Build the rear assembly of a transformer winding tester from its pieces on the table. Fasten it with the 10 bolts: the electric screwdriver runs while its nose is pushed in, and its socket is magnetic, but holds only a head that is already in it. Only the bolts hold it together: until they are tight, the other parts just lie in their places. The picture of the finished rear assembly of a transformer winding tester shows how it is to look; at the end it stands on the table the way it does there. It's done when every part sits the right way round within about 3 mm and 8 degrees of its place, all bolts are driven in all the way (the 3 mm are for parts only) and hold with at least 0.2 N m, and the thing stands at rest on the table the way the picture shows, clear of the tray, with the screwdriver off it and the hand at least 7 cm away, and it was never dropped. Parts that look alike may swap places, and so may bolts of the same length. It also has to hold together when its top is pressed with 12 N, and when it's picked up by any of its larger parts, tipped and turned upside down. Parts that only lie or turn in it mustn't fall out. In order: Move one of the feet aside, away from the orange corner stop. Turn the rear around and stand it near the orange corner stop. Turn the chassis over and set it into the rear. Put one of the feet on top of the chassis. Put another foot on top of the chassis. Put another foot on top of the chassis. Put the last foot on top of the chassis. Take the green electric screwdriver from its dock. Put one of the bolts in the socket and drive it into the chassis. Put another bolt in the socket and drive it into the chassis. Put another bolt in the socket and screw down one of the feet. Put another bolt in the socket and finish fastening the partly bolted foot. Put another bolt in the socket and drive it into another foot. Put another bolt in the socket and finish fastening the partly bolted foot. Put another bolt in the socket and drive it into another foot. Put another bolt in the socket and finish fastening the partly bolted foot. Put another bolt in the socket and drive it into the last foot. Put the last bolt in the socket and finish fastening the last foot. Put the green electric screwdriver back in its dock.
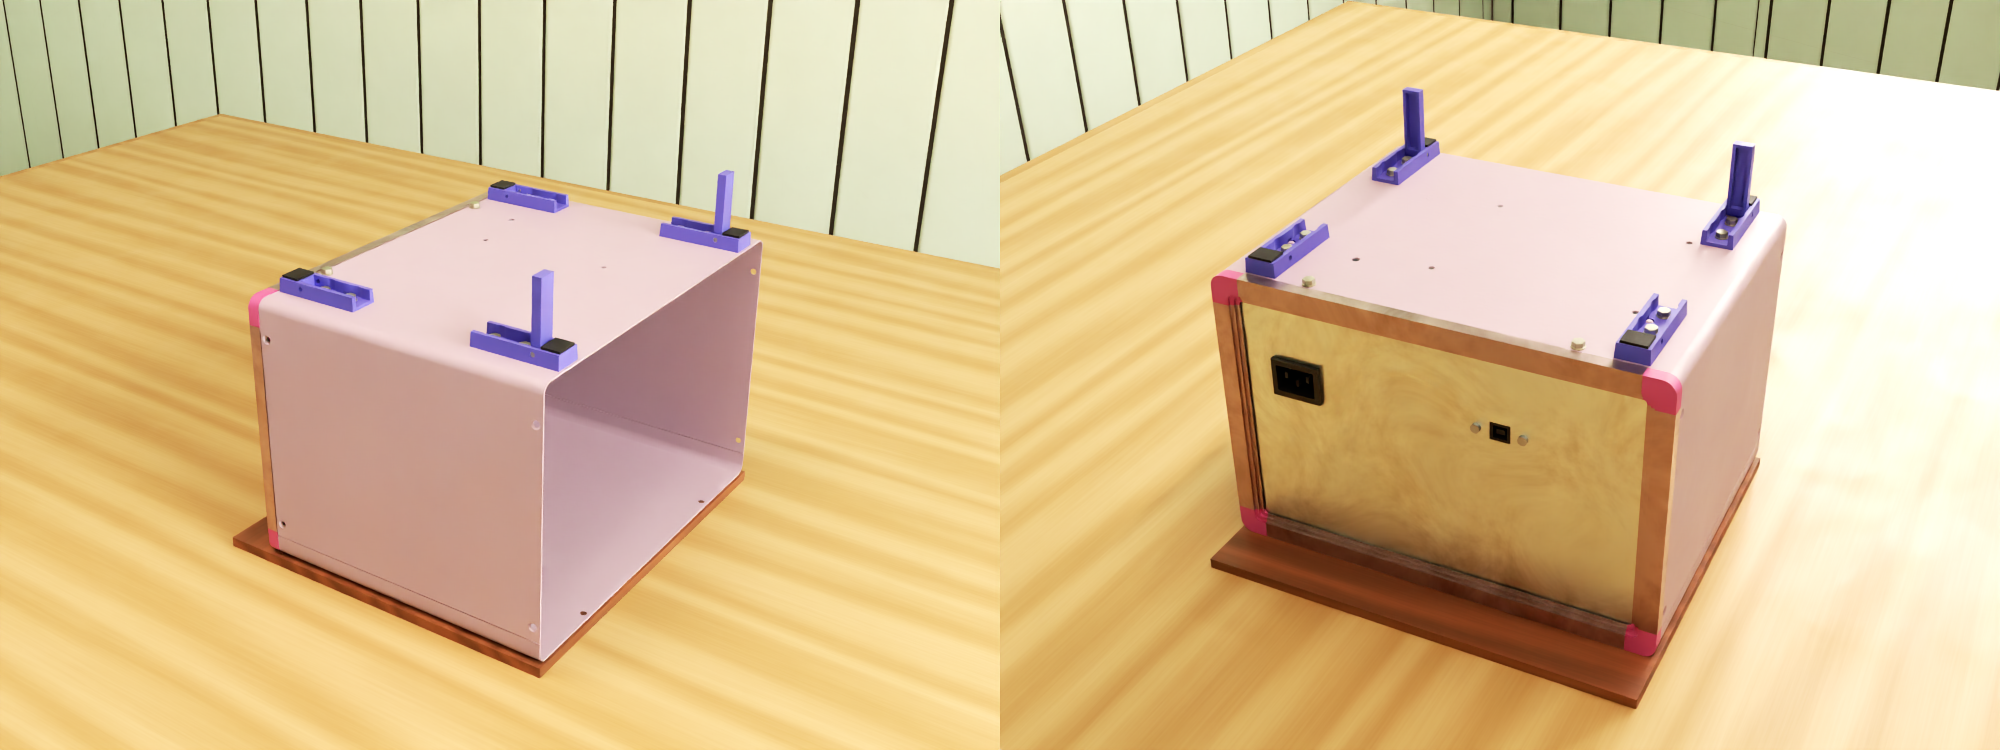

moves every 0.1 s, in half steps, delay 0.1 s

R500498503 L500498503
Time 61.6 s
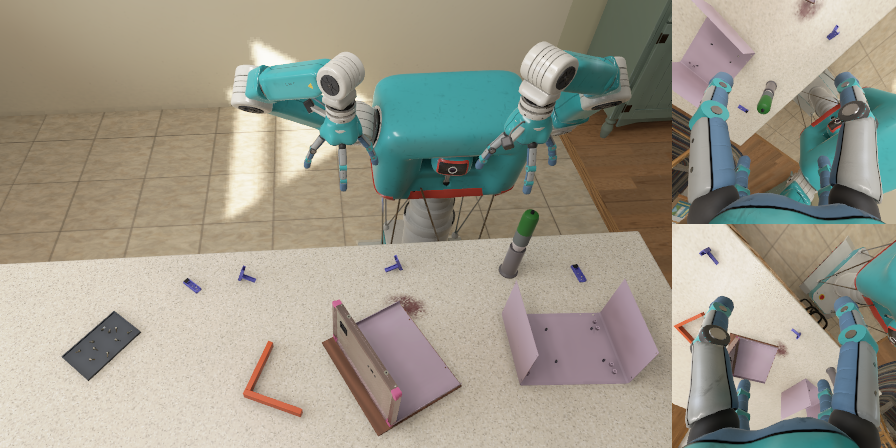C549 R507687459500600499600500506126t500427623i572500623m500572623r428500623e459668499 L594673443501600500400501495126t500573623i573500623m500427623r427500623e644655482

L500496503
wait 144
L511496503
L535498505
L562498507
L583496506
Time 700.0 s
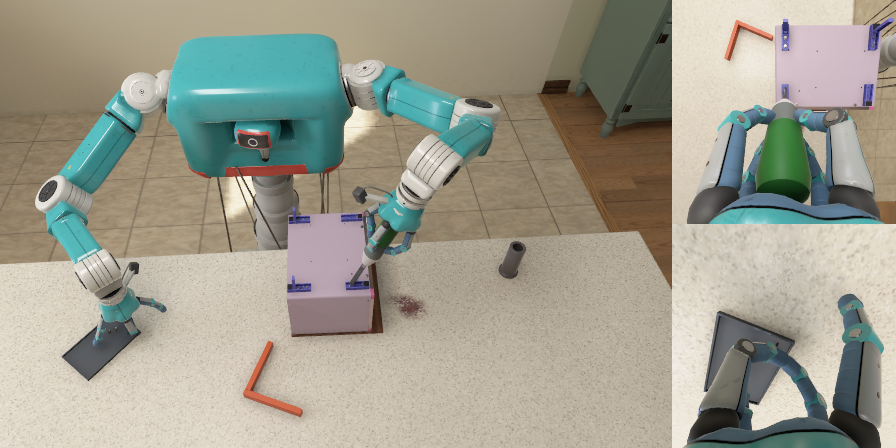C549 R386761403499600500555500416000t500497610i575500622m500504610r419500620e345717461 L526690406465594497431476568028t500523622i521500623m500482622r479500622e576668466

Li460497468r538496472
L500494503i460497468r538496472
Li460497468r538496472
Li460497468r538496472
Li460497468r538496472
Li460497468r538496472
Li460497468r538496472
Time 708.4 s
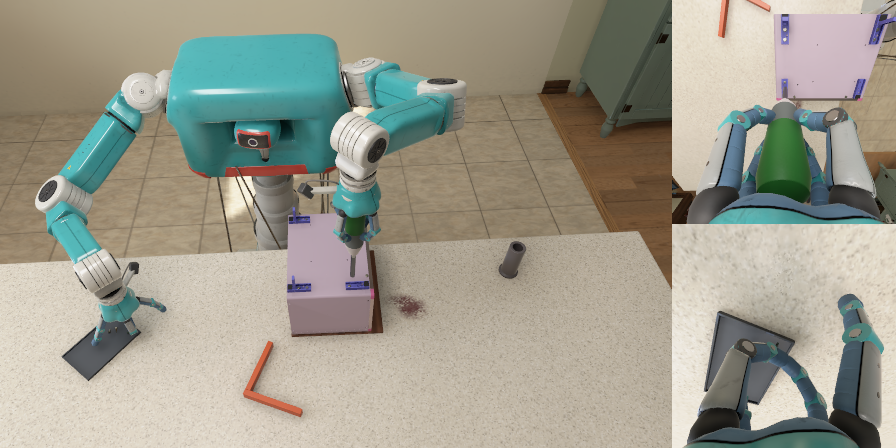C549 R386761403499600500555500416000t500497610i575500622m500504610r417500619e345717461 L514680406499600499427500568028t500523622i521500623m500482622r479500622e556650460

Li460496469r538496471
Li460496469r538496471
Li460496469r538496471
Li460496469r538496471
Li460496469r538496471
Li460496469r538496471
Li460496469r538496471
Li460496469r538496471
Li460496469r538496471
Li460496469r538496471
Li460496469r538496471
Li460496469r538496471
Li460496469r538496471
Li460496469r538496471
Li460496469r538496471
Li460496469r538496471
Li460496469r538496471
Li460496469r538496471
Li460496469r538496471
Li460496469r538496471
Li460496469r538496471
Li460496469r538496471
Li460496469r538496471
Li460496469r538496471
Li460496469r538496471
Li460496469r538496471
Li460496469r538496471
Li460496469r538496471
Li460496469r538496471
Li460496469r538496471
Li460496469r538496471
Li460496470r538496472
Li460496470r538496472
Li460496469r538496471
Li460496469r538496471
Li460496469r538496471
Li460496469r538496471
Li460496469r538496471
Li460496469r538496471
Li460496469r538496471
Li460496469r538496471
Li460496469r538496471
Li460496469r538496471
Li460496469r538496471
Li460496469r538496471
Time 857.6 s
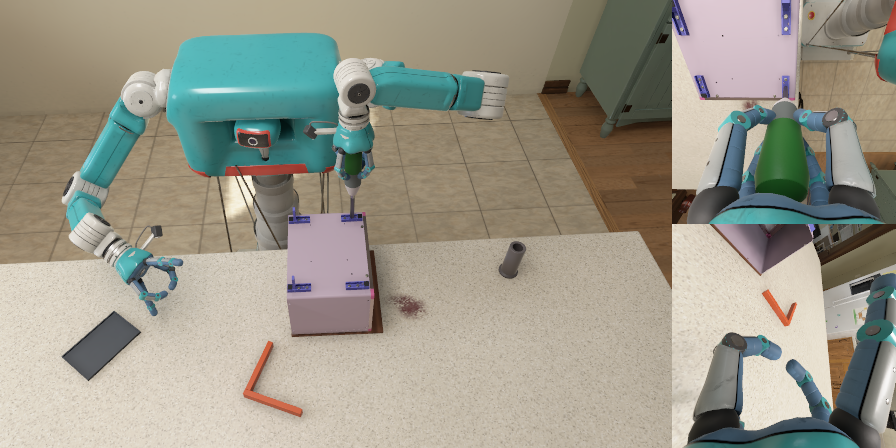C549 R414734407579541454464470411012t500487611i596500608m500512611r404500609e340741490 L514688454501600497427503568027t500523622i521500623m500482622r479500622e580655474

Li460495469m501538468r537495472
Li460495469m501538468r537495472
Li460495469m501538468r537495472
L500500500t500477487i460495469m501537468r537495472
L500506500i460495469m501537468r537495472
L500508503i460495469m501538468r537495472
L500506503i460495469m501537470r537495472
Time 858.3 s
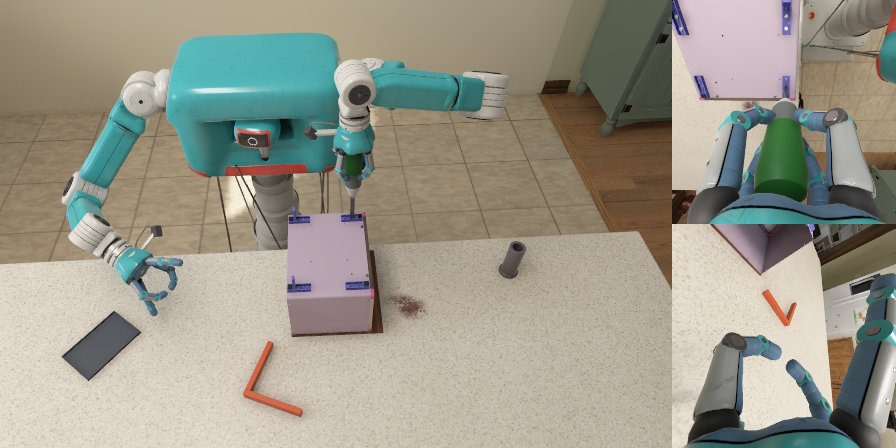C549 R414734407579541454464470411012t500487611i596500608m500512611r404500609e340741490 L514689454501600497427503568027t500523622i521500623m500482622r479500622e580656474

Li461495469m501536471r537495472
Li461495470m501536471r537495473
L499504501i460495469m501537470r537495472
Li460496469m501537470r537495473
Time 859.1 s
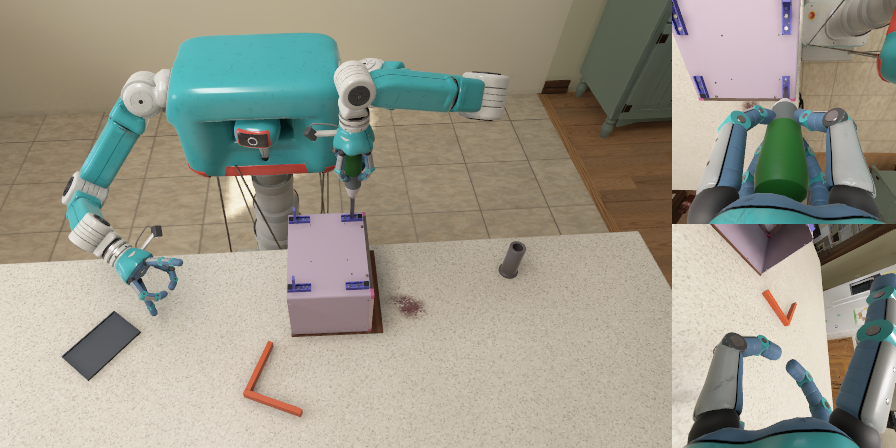C549 R414734407579541454464470411012t500487611i596500608m500512611r404500609e340741490 L514689454501600497427503568027t500523622i521500623m500482622r479500622e580656474

Li461495469m501537470r537495472
Li460495469m501537470r537495472
Li460495469m501537470r537495472
Li461495469m501537470r537495472
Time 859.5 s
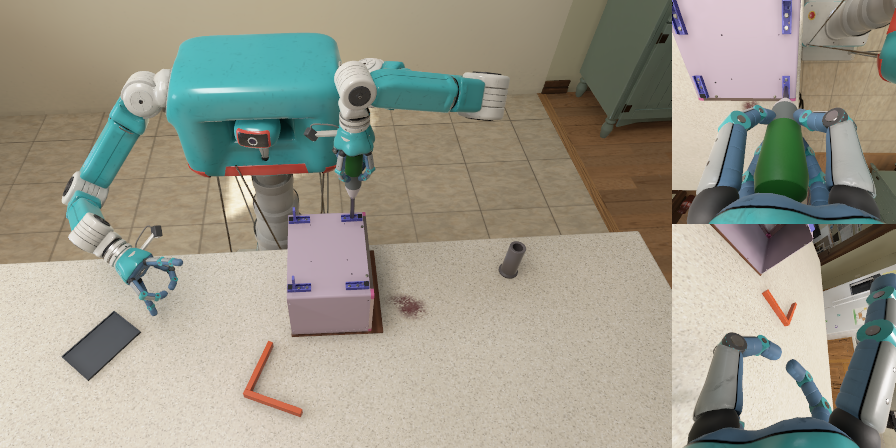C549 R414734407579541454464470411012t500487611i596500608m500512611r404500609e340741490 L515690454501600497427503568027t500523622i521500623m500482622r479500622e580656475

Li461495470m501537470r537495472
L500504503i461495469m501537470r537495472
Li460496469m501537470r537495472
Li460496469m501537470r537495472
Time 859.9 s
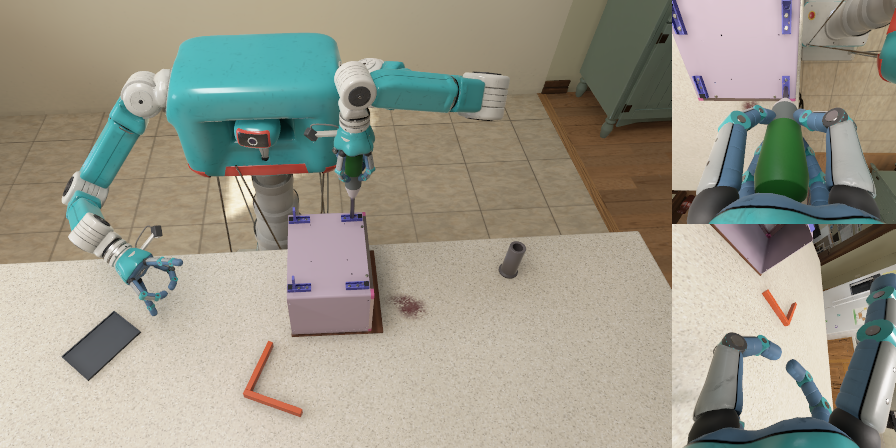C549 R414734407579541454464470411012t500487611i596500608m500512611r404500609e340741490 L515690454501600497427503568027t500523622i521500623m500482622r479500622e580656475

Li461495469m501537470r537495472
Li461495470m501537470r537495472
L499504501i461495469m501537470r537495472
Li460496469m501537470r537495472
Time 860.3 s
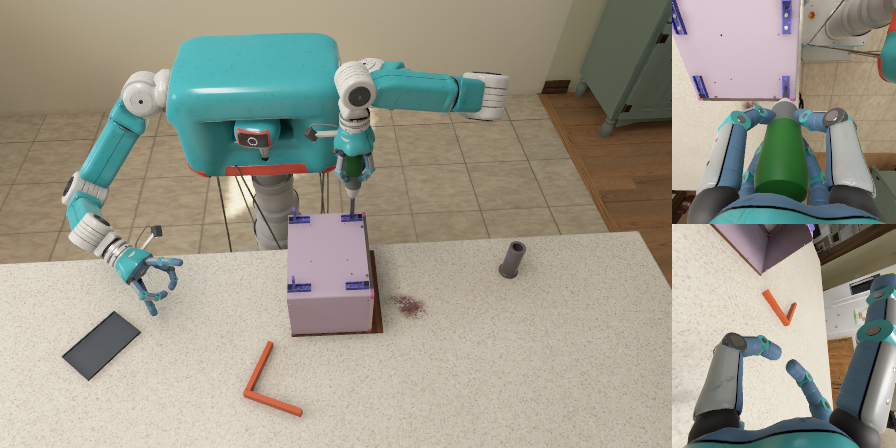C549 R414734407579541454464470411012t500487611i596500608m500512611r404500609e340741490 L515690454501600497427503568027t500523622i521500623m500482622r479500622e580656475

Li460496469m501537470r537495472
Li460495469m501537470r537495472
Li461495470m501537471r537495473
Li461495470m501537471r537495473
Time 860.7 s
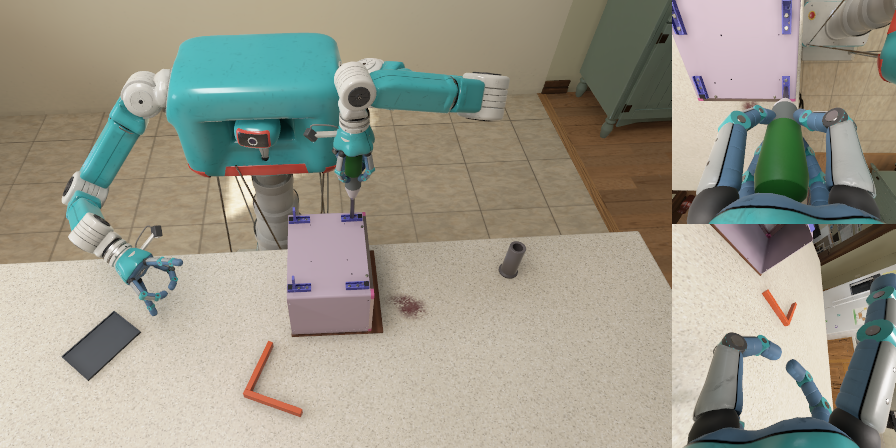C549 R414734407579541454464470411012t500487611i596500608m500512611r404500609e340741490 L514690454501600497427503568027t500523622i521500623m500482622r479500622e580656474

Li460496469m501537470r537495472
Li460496469m501537470r537495472
Li461495470m501537470r537495472
Li460496469m501536471r537495472
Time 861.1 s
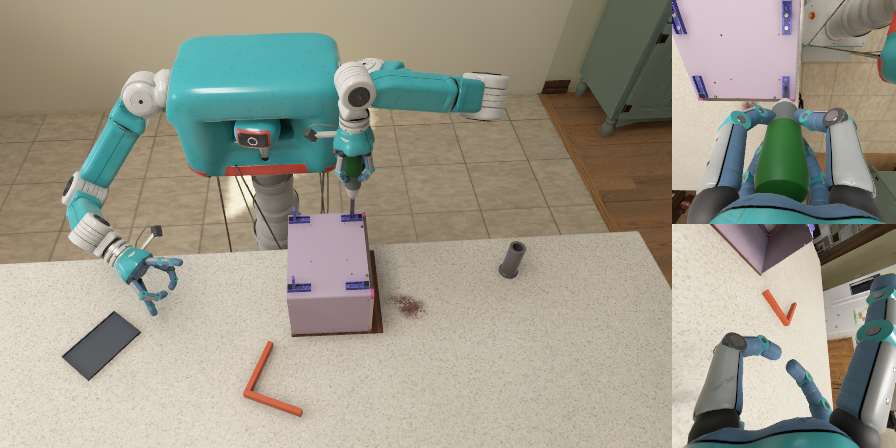C549 R414734407579541454464470411012t500487611i596500608m500512611r404500609e340741490 L514690454501600497427503568027t500523622i521500623m500482622r479500622e580656474

Li460496469m501536471r537495472
Li460496469m501537471r537495473e482592447
Li460496469m501537470r537495472
L503500497i460496469m501536471r537495472
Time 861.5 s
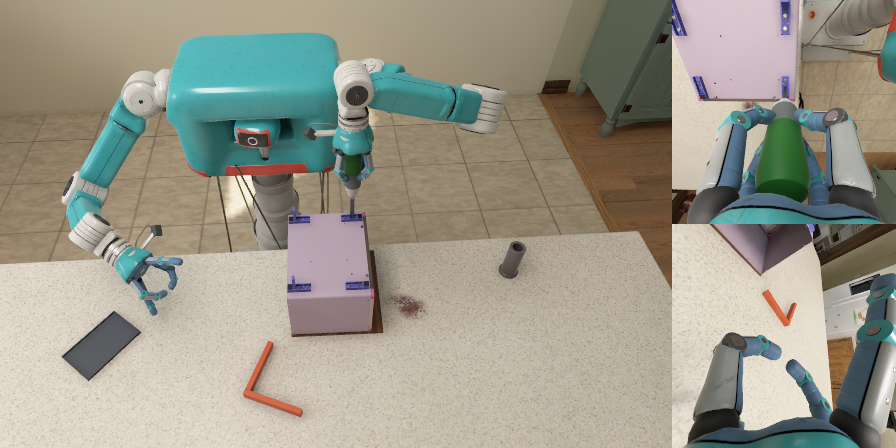C549 R414734407579541454464470411012t500487611i596500608m500512611r404500609e340741490 L514690454501600497427503568028t500523622i521500623m500482622r479500622e579662471

L503492503i460496469m501537470r537495472e504492504
L500484506i460495469m501537469r537495472e505478511
L503478503i460496469m501538468r537495472e504474510
L503464500i460496469m501538467r537495472e501468513
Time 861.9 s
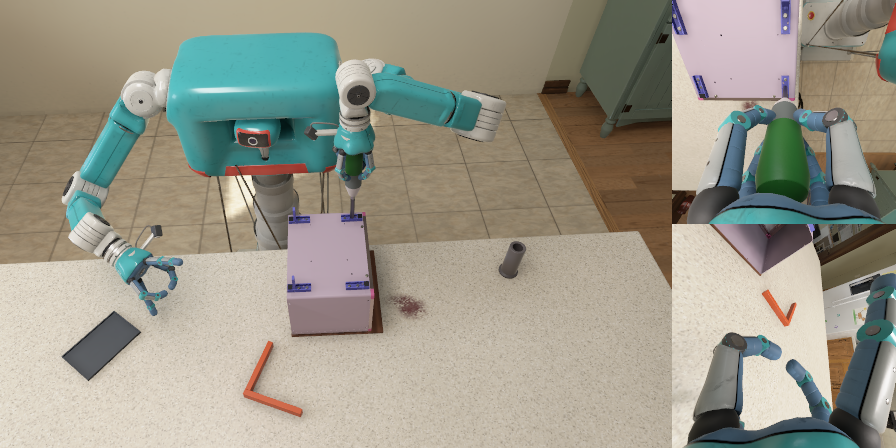C549 R415734407579541455464471411012t500487611i596500608m500512611r404500609e340741490 L515689454501600497427503568027t500523622i521500623m500482622r479500622e578665469

L503452503i460496469m501538467r537495472e501456518
L503458506i460496469m501538467r537495472e501464516
L504460501i460496469m501538468r537495473
L503476503i460496469m501538468r537495473e501482507
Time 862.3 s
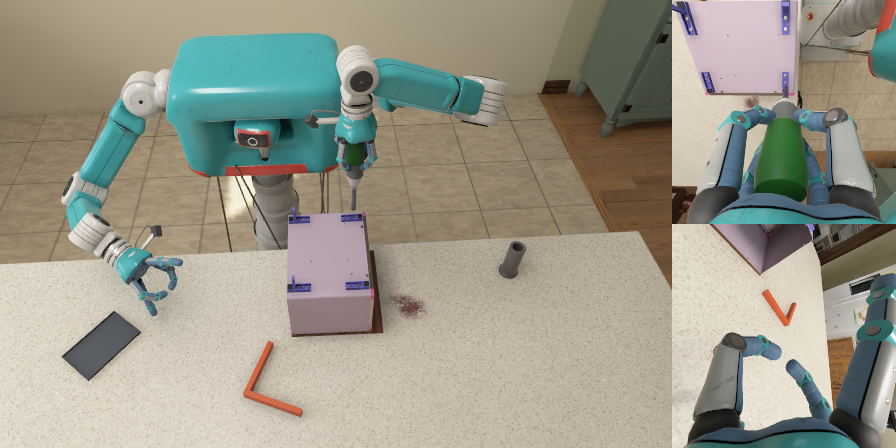C549 R414734407579541454464470411012t500487611i596500608m500512611r404500609e340741490 L515681454501600497427502568027t500523622i521500623m500482622r479500622e578657472

L501488501i460496469m501538468r537495473
Li460496469m501538467r537495472
Li460496469m501538467r537495472
Li460496468m501538467r537495472
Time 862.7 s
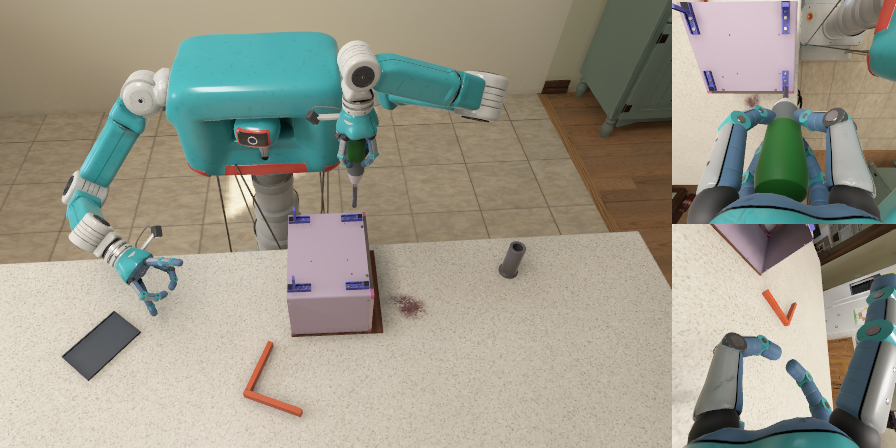C549 R415734407579541454464470411012t500487611i596500608m500512611r404500609e340741490 L516680454501600497427502568027t500523622i521500623m500482622r479500622e579655473

Li460496469m501538468r537495473
Li460496469m501538467r537495472
Li460496469m501538467r537495472
Li460496469m501538467r537495472
Li460496469m501538467r537495472
Li460496469m501538467r537495472
Li460496469m501538467r537495472
Li460496469m501538468r537495473
Li460496469m501538468r537495473
Li460496469m501538467r537495472
Li460496469m501538467r537495472
Li460496469m501538467r537495472
Li460496469m501538468r537495473
Li460496469m501538468r537495473
Li460496469m501538467r537495472
Li460496469m501538467r537495472
Li460496469m501538467r537495472
Li460496469m501538468r537495473
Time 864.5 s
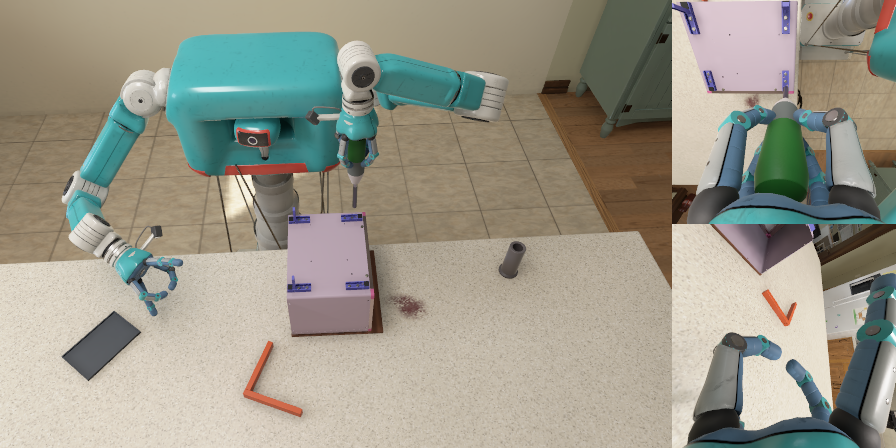C549 R415734407579541454464470411012t500487611i596500608m500512611r404500609e340741490 L516680454501600497427502568027t500523622i521500623m500482622r479500622e579655473

Li460496469m501538468r537495473
Li460496469m501538467r537495472
Li460496469m501538467r537495472
Li460496469m501538467r537495472
Li460495469m501538468r537495473
Li460495469m501538468r537495473
Li460496469m501538467r537495472
Li460495469m501538467r537495472
Li460495469m501538467r537495472
Li460495469m501538467r537495473
Li460495469m501538467r537495473
Li460495469m501538468r537495473
Li460495469m501538468r537495473
Li460495469m501538467r537495472
Li460495469m501538467r537495473
Li460495469m501538467r537495473
Li460495469m501538467r537495473
Li460495469m501538467r537495472
Li460495469m501538467r537495472
Li460495469m501538467r537495473
Li460495469m501538467r537495473
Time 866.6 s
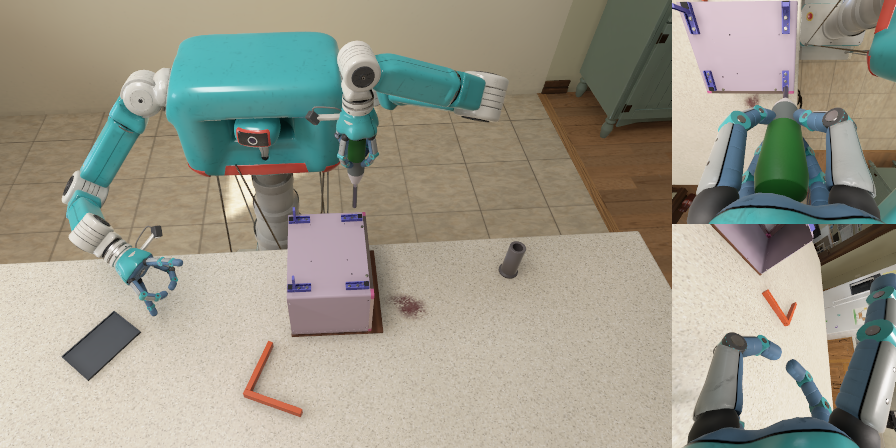C549 R415734407579541454464470411012t500487611i596500608m500512611r404500609e340741490 L516680454501600497427502568027t500523622i521500623m500482622r479500622e579655473

Li460495469m501538467r537495473
Li460495469m501538467r537495473
Li460495469m501538467r537495473
Li460495469m501538467r537495473
Li460495469m501538467r537495473
Li460495469m501538467r537495473
Li460495469m501538467r537495473
Li460495469m501538467r537495473
Li460495469m501538467r537495473
Li460495469m501538467r537495473
Li460495469m501538467r537495473
Li460495469m501538467r537495473
Li460495469m501538467r537495473
Li460495469m501538467r537495473
Li460495469m501538467r537495473
Li460495469m501538467r537495473
Li460495469m501538467r537495473
Li460495469m501538467r537495473
Li460495469m501538467r537495473
Li460495469m501538467r537495473
Li460495469m501538467r537495473
Li460495469m501538467r537495473
Li460495469m501538467r537495473
Li460495469m501538467r537495473
Li460495469m501538467r537495473
Li460495469m501538467r537495473
Li460495469m501538467r537495473
Li460495469m501538467r537495473
Li460495469m501538467r537495473
Li460495469m501538467r537495473
Li460495469m501538467r537495473
Li460495469m501538467r537495473
Li460495469m501538467r537495473
Li460495469m501538467r537495473
Li460495469m501538467r537495473
Li460495469m501538467r537495473
Li460495469m501538467r537495473
Li460495469m501538467r537495473
Li460495469m501538467r537495473
Li460495469m501538467r537495473
Li460495469m501538467r537495473
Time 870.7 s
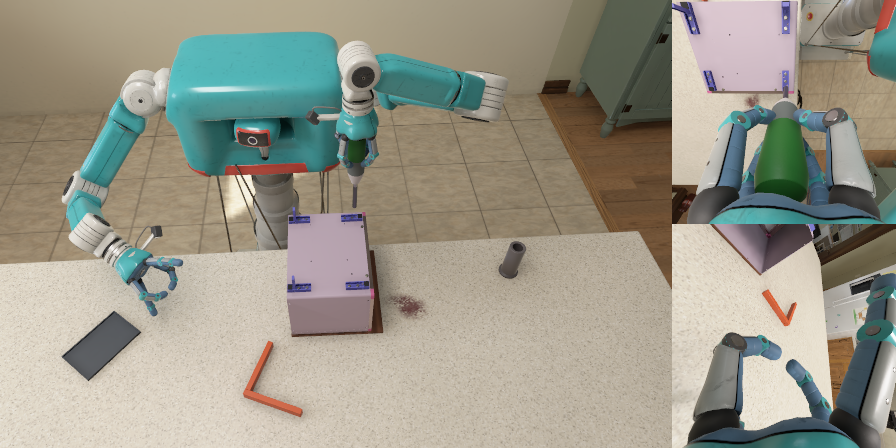C549 R415734407579541454464470411012t500487611i596500608m500512611r404500609e340741490 L516680454501600497427502568027t500523622i521500623m500482622r479500622e579655473

Li460495469m501538467r537495473
Li460495469m501538467r537495473
Li460495469m501538467r537495473
Li460495469m501538467r537495473
Li460495469m501538467r537495473
Li460495469m501538467r537495473
Li460495469m501538467r537495473
L500484503500496500500i460495469m501538467r537495473
L503468503500486500500i460495469m501538467r537495473e498472516
L517458500500474500500i460495469m501538467r537495473e509456536
L541458496500460500500i460495469m501538467r537495473e523456553
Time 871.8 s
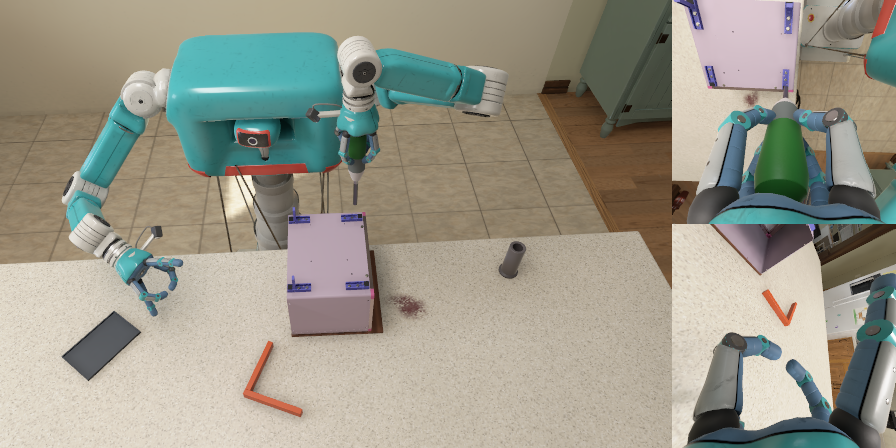C549 R415734407579541455464471411012t500487611i596500608m500512611r404500609e340741490 L516676454501600498422502563027t500523622i521500623m500482622r479500622e578653474

L567468494500452503500i460495469m501538467r537495473e536468568
L589480494500452503500i460495469m501538467r537495473
L601486495500458500500i460495469m501538467r537495473
L602492496500462500500i460495469m501538467r537495473e541512563
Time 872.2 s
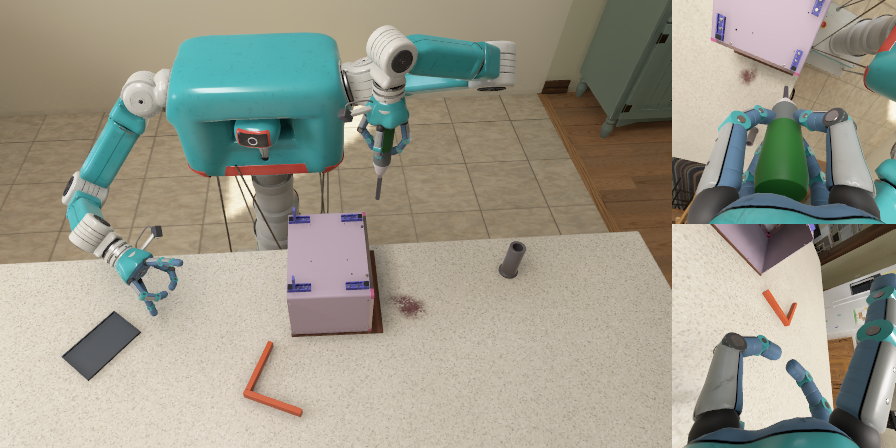C549 R415734407579541454464470411012t500487611i596500608m500512611r404500609e340741490 L532671452501600498406501533027t500523622i521500623m500482622r479500622e585647487

L601502495500464500500i460495469m501538467r537495473
L601508495499468499500i460495469m501538467r537495473
L599512493500470497500i460495469m501538467r537495473
L596510493500470500500i460495469m501538467r537495473
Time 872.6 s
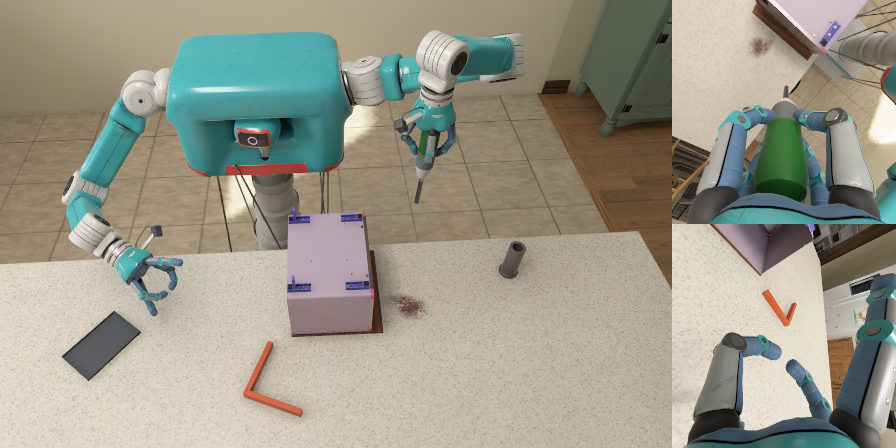C549 R415734407579541454464470411012t500487611i596500608m500512611r404500609e340741490 L554673451501600498400501508027t500523622i521500623m500482622r479500622e594651500

L593512496500470500500i460495469m501538467r537495473
L592516497500470500500i460495469m501538467r537495473
L593518496500470500500i460495469m501538467r537495473
L595516494499470499500i460495469m501538467r537495473
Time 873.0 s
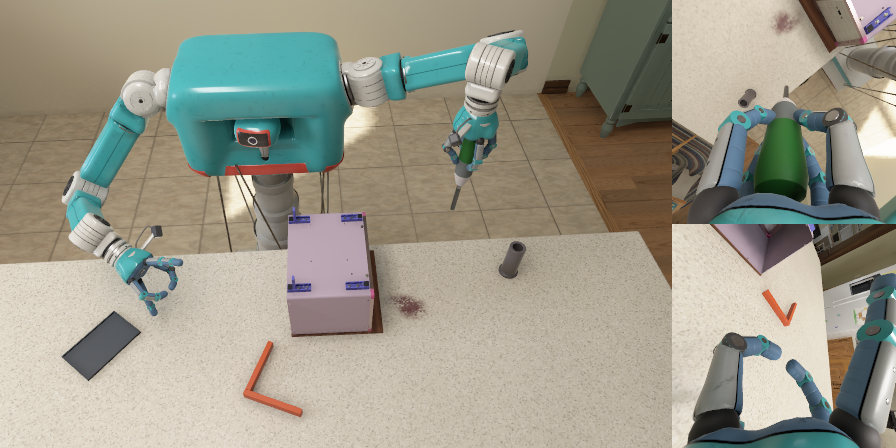C549 R415734407579541454464470411012t500487611i596500608m500512611r404500609e340741490 L574678450501600499401501485027t500523622i521500623m500482622r479500622e598654510

L595518492499468499500i460495469m501538467r537495473
L592522492500466500500i460495469m501538467r537495473
L591530490500466500500i460495469m501538467r537495473
L589536489499462499500i460495469m501538467r537495473
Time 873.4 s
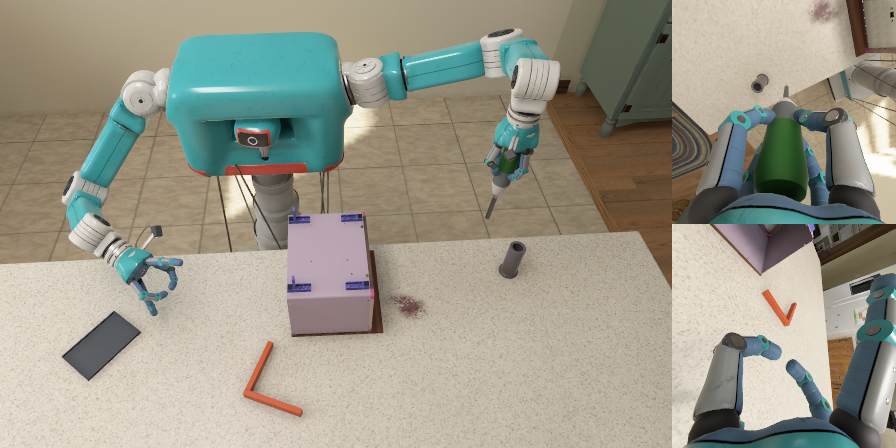C549 R415734407579541454464470411012t500487611i596500608m500512611r404500609e340741490 L595683448501600500408501462027t500523622i521500623m500482622r479500622e599656514

L582540487500460497500i460495469m501538467r537495473
L569542488501458499500i460495469m501538467r537495473
L548538489500460500500i460495469m501538467r537495473
L526534495499464499500i460495469m501538467r537495473
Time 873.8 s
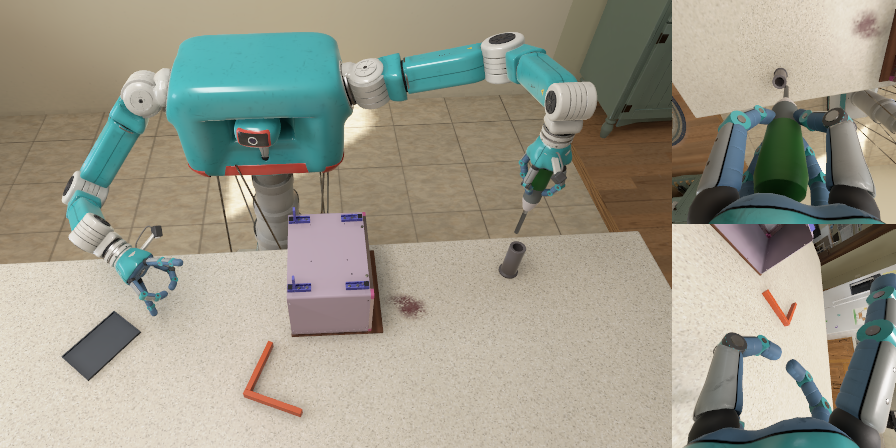C549 R415734407579541454464470411012t500487611i596500608m500512611r404500609e340741490 L612693445501600501423502436027t500523622i521500623m500482622r479500622e600658514

L507530499499476499500i460495469m501538467r537495473
L500530503i460495469m501538467r537495473
L499522501500498500500i460495469m501538467r537495473
L499506501i460495469m501538467r537495473
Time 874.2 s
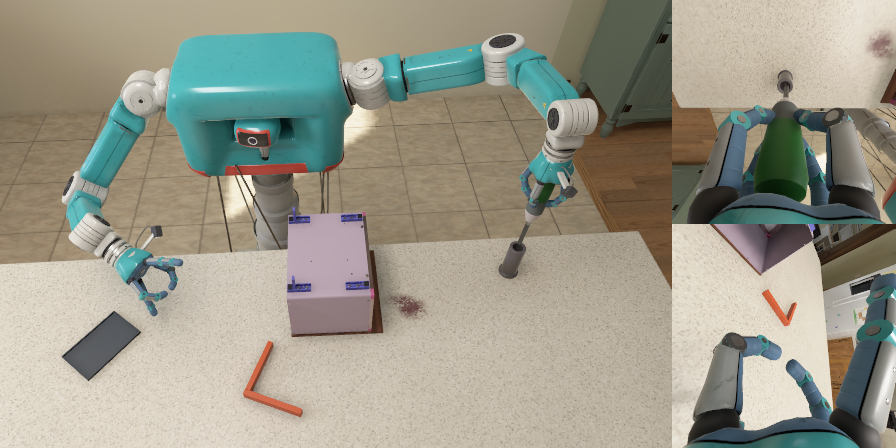C549 R415734407579541454464470411012t500487611i596500608m500512611r404500609e340741490 L614701444502600501433502426027t500523622i521500623m500482622r479500622e600660514

Li460495469m501538467r537495473
Li460495469m501538467r537495473
Li460495469m501538467r537495473
Li460495469m501538467r537495473
Li460495469m501538467r537495473
Li460495469m501538467r537495473
Li460495469m501538467r537495473
Li460495469m501538467r537495473
L500504506i460495469m501538467r537495473
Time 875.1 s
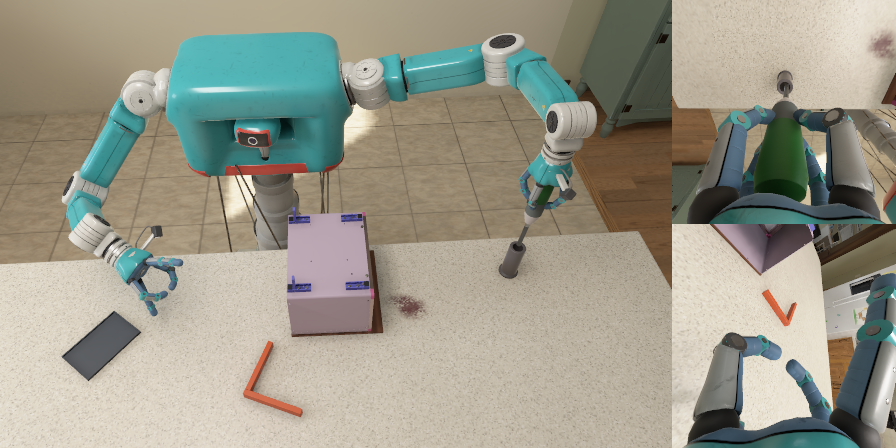C549 R415734407579541454464470411012t500487611i596500608m500512611r404500609e340741490 L614702444502600501433502426027t500523622i521500623m500482622r479500622e600660514

L503520509499500499500i460495469m501538467r537495473
L504540510i460495469m501538467r537495473
L503552506i460495469m501538466r537495473
L501556501i460495469m501538466r537495473
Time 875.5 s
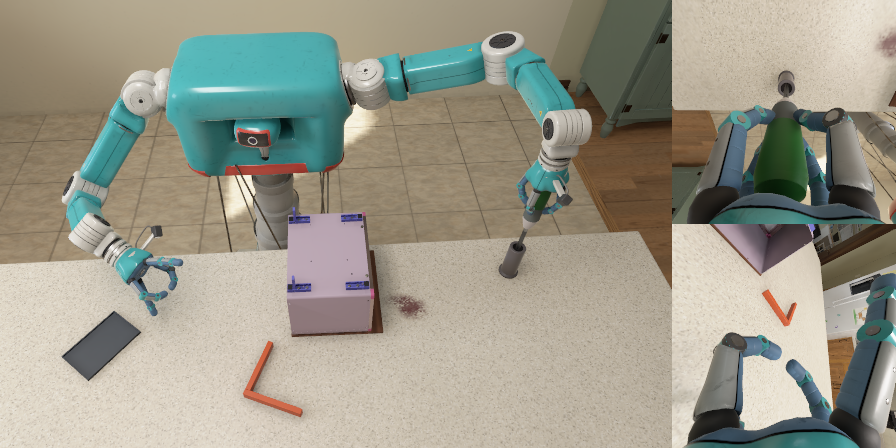C549 R415734407579541454464470411012t500487611i596500608m500512611r404500609e340741490 L614709446502600500433502426027t500523622i521500623m500482622r479500622e601660516

L500552497i460495469m501538467r537495473
L499546499i460495469m501538467r537495473
L497540500i460495469m501538467r537495473
L499530501i460495469m501538466r537495473
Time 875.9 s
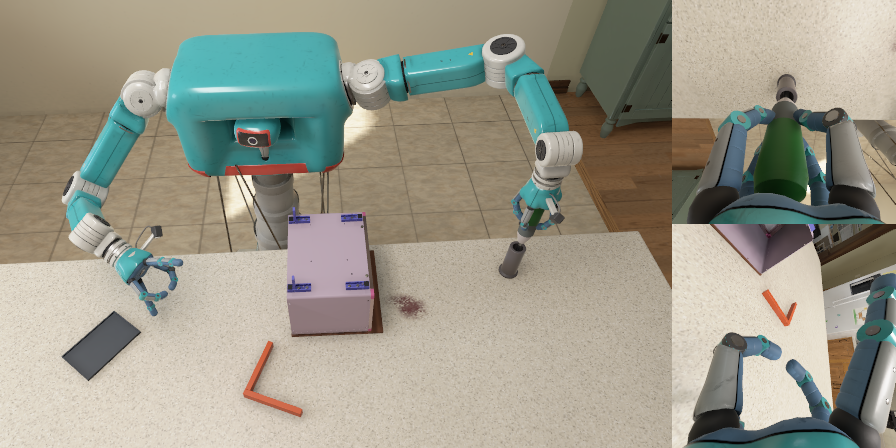C549 R415734407579541454464470411012t500487611i596500608m500512611r404500609e340741490 L614721445502600500433502426027t500523622i521500623m500482622r479500622e601662516

L499522504i460495469m501538466r537495473
L499512504i460495469m501538467r537495473
Li460495469m501538467r537495473
Li460495469m501538467r537495473
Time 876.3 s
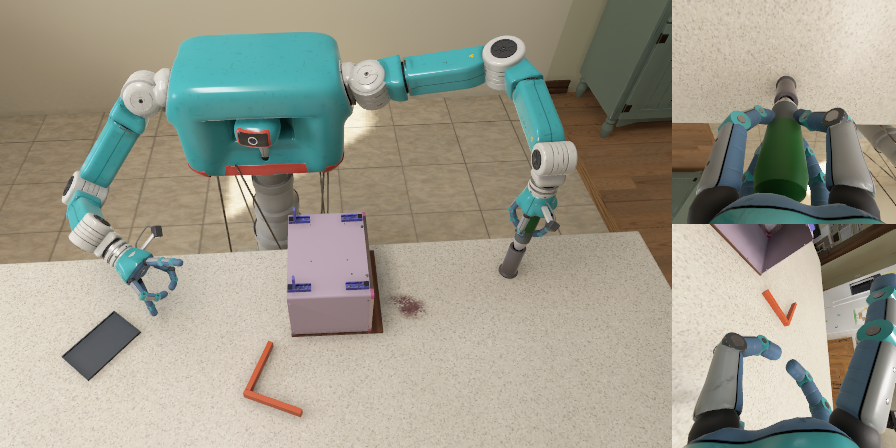C549 R415734407579541454464470411012t500487611i596500608m500512611r404500609e340741490 L614727445502600500433502426027t500523622i521500623m500482622r479500622e601663516

Li460495469m501538467r537495473
Li460495469m501538467r537495473
Li460495469m501538467r537495473
Li460495469m501538467r537495473
L501498501i460495469m501538467r537495473
L501504501i460495469m501538467r537495473
L500506503i460495469m501538466r537495473
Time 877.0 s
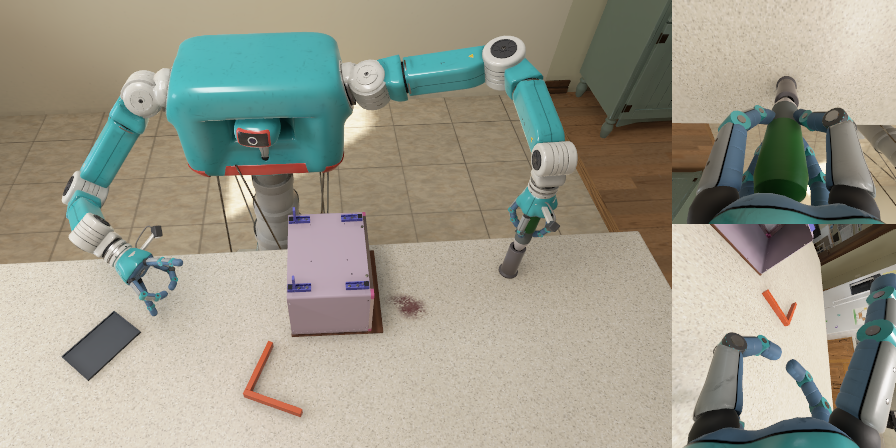C549 R415734407579541454464470411012t500487611i596500608m500512611r404500609e340741490 L614727445502600500433502426027t500523622i521500623m500482622r479500622e601663516

L497504503i460495469m501539466r537495473
L500504503i460495469m501539466r537495473
L501502501i460495469m501538466r537495473
L500494503i460495469m501538467r537495473
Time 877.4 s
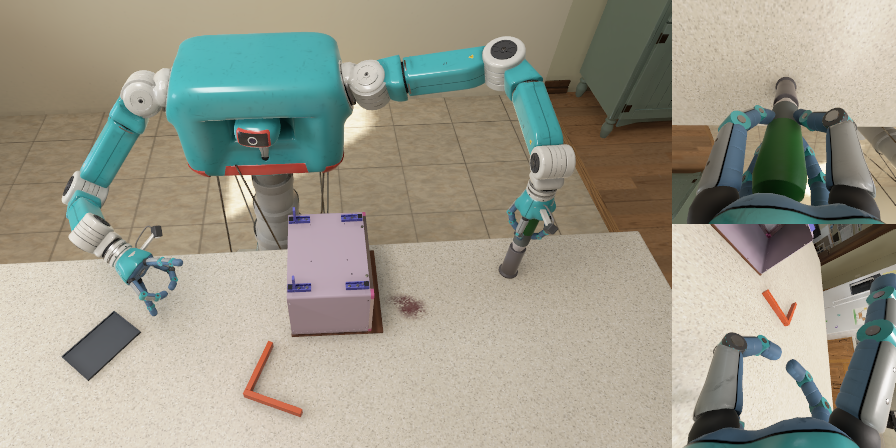C549 R414734407579541454464470411012t500487611i596500608m500512611r404500609e340741490 L614729445502600500433501426027t500523622i521500623m500482622r479500622e602664516

Li460495469m501538467r537495473
Li460495469m501538466r537495473
Li460495469m501538466r537495473
L501496501i460495469m501538466r537495473
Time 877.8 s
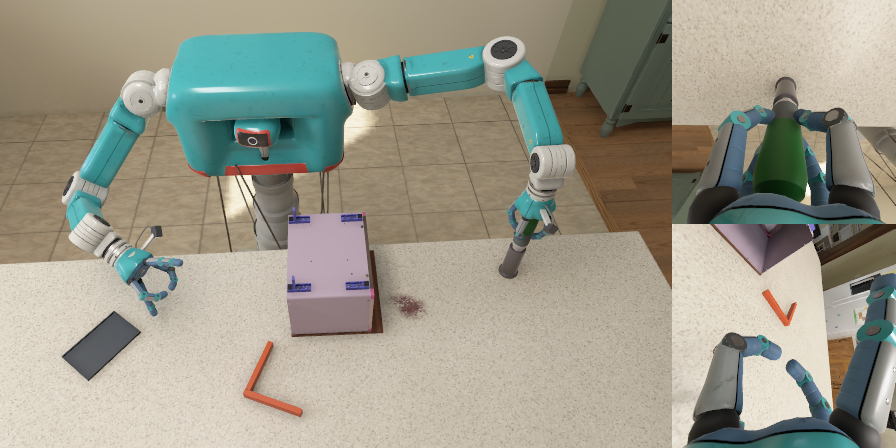C549 R414734407579541454464470411012t500487611i596500608m500512611r404500609e340741490 L614729445502600500433501426027t500523622i521500623m500482622r479500622e602664516

Li460495469m501538466r537495473
Li460495469m501538466r537495473
Li460495469m501538466r537495473
L500498503t500481490i466498477m501533475r532498480
Lt500492497i485498494m501515493r513498495
Lt500501500i501500500m500499500r499500500
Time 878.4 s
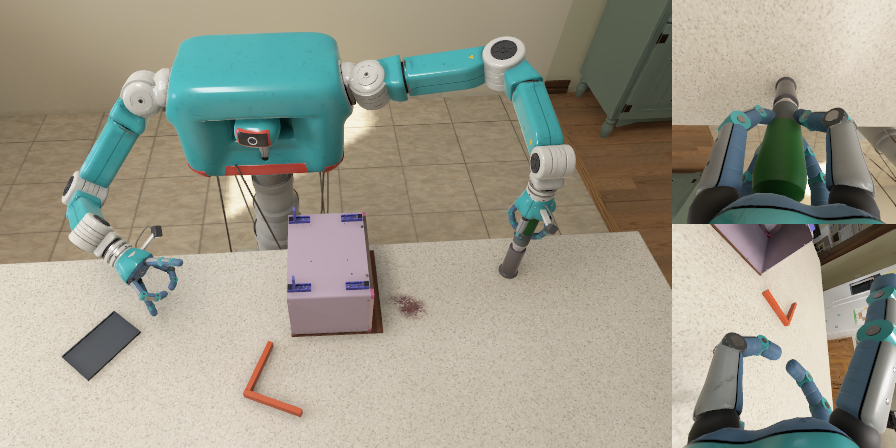C549 R414734407579541454464470411012t500487611i596500608m500512611r404500609e340741490 L614729445502600500433501426027t500523622i521500623m500482622r479500622e602664516

Lt500502500i502500500m500498500r498500500
Lt500503500i503500500m500497500r497500500
Lt500504500i503500500m500497500r497500500
Lt500513500i514500499m500485500r487500500
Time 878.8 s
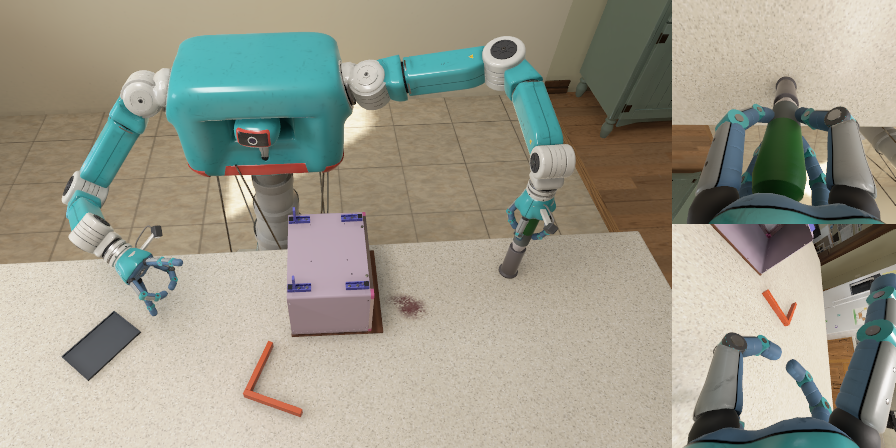C549 R414734407579541454464470411012t500487611i596500608m500512611r404500609e340741490 L614729445502600500433502426033t500526622i524500623m500479622r477500623e602664516

Lt500521501i521500500m500477501r480500501
Li520500500m500478501r480500501
Lt500510500m500485500r486500500
hold
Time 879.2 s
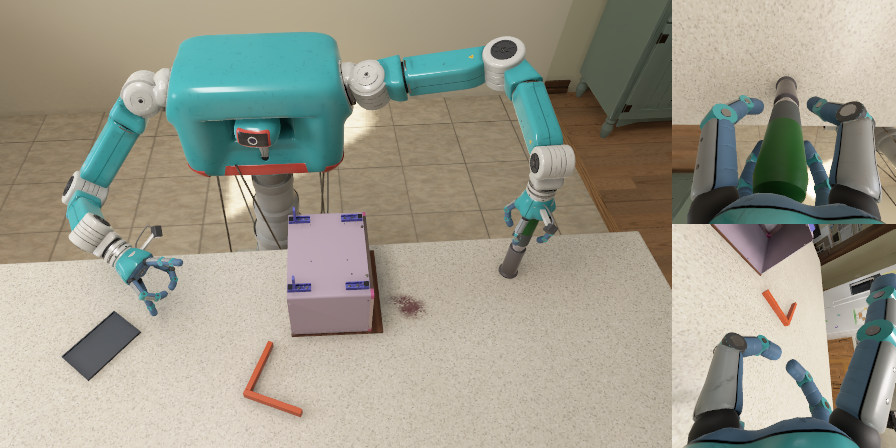C549 R414734407579541454464470411012t500487611i596500608m500512611r404500609e340741490 L614729445503600500433502426070t500544623i541500623m500461624r460500624e602664516

hold
L501494501t500502500i504500500m500496500r496500500
L500480503t500510500i511500500m500489500r489500500
L500462503i510500500r490500500
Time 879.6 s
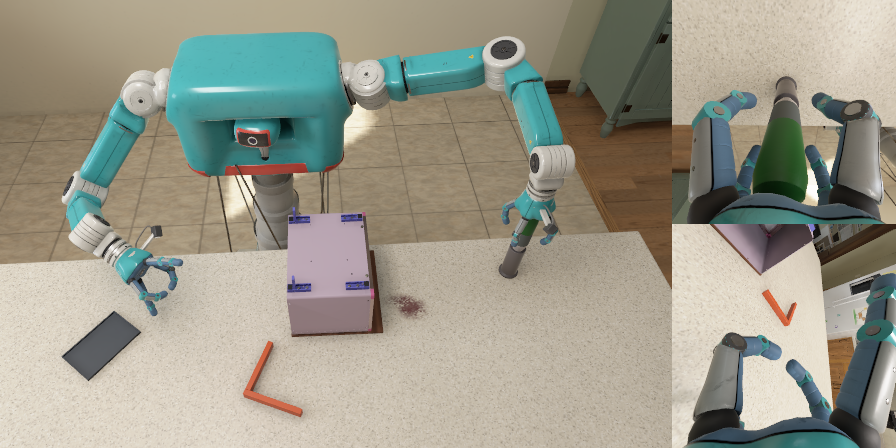C549 R414734407579541454464470411012t500487611i596500608m500512611r404500609e340741490 L614729445503600500433502426080t500547623i547500623m500453623r453500623e602664516

L500444503
L500434503
L500432503
L500434500
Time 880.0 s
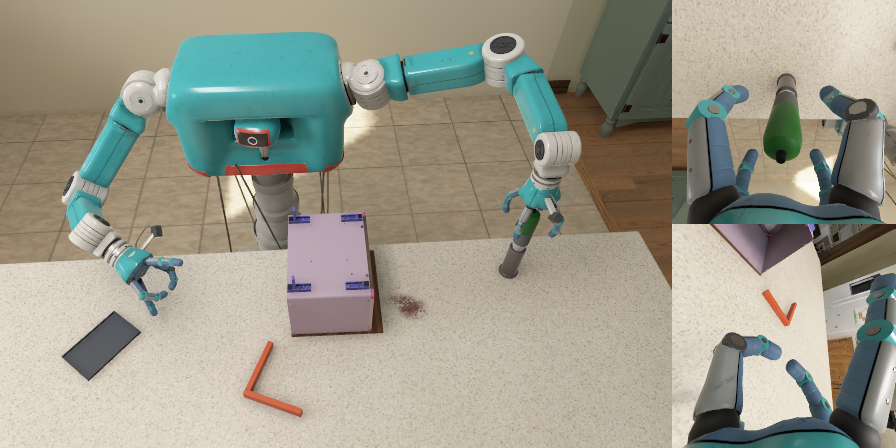C549 R415734407579541454464470411012t500487611i596500608m500512611r404500609e340741490 L614719446503600500433502426099t500556623i556500623m500444623r444500623e601662517

L501436499
L499438499501500501500
L499446499
L500456500
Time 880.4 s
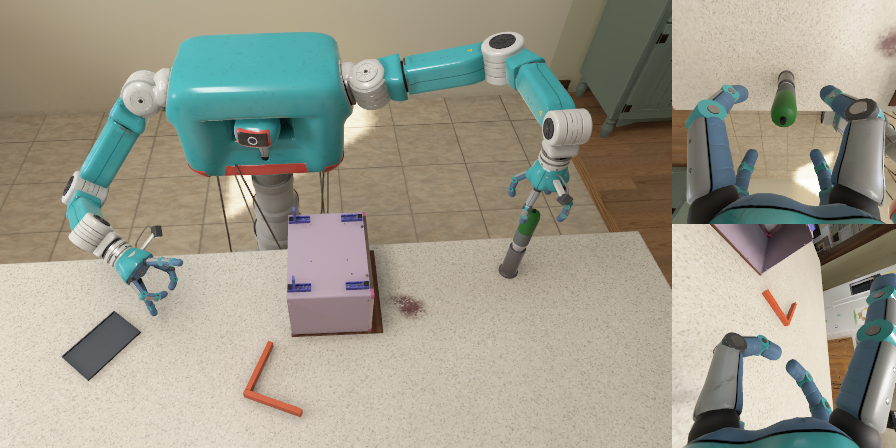C549 R414734407579541454464470411012t500487611i596500608m500512611r404500609e340741490 L614706446502600500433501426100t500557623i556500623m500443623r444500623e601661516

L501466501
L500474503
L500484503
hold
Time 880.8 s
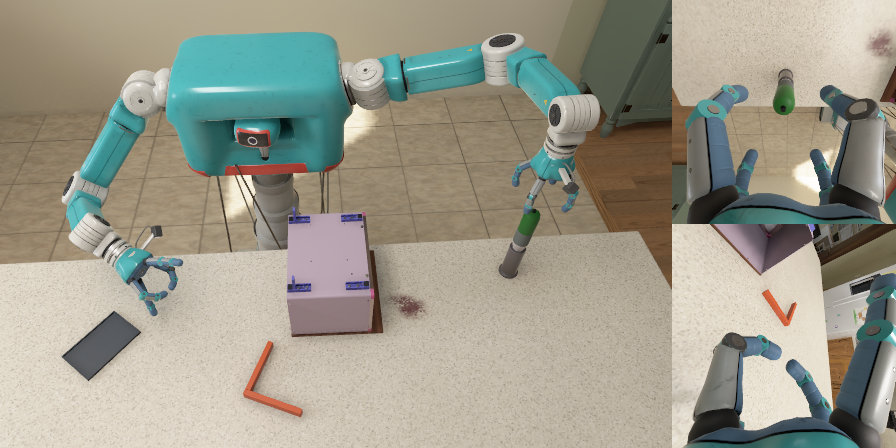C549 R414734407579541454464470411012t500487611i596500608m500512611r404500609e340741490 L614699445502600500433501426100t500557623i556500623m500443623r444500623e600660515

hold
hold
hold
hold
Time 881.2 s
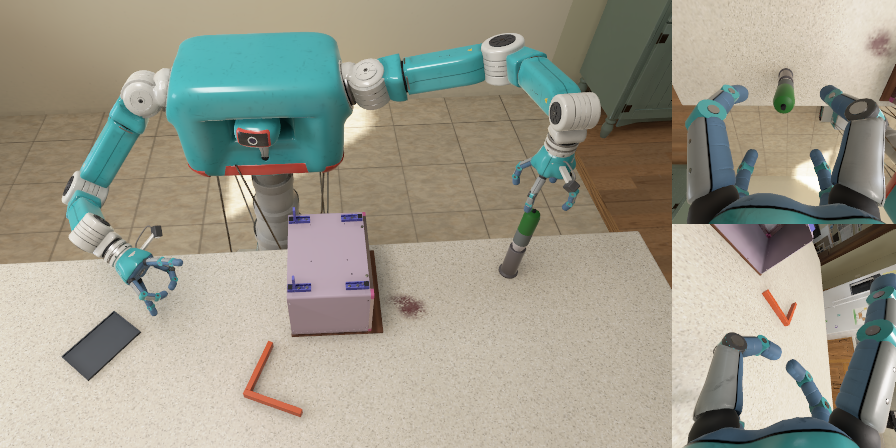C549 R414734407579541454464470411012t500487611i596500608m500512611r404500609e340741490 L614698446502600500433502426100t500557623i556500623m500443623r444500623e600660515

hold
hold
hold
hold
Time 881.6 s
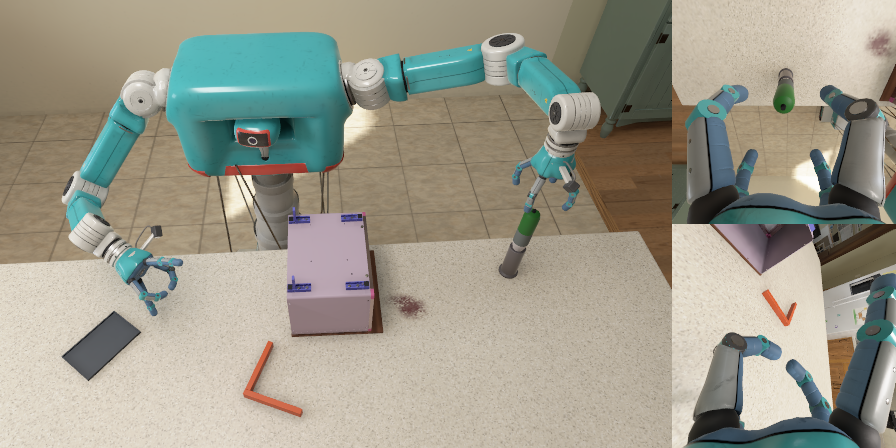C549 R414734407579541454464470411012t500487611i596500608m500512611r404500609e340741490 L614698446502600500433502426100t500557623i556500623m500443623r444500623e600660515

done
